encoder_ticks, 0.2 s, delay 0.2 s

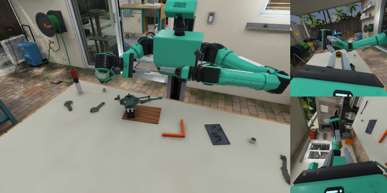R joints 71 27 -40 88 -42 82 -157, 553 -44 1178, -44 88 -16, 34 0 -94, 34. L joints 88 50 -75 112 -21 31 -83, 531 25 1164, -1 -100 -3, -93 2 -36, 19. Torso joints 536. Base. Camera 1177 195 1510, -73 -31 -61, -37 93 -3
2854,2359,1594,3048,1569,2978,260,34,3049,2615,1190,3322,1804,2405,1101,19,536,0,0,2048

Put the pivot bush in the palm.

2854,2359,1594,3049,1569,2978,261,34,3039,2601,1202,3317,1816,2393,1102,13,536,0,0,2048
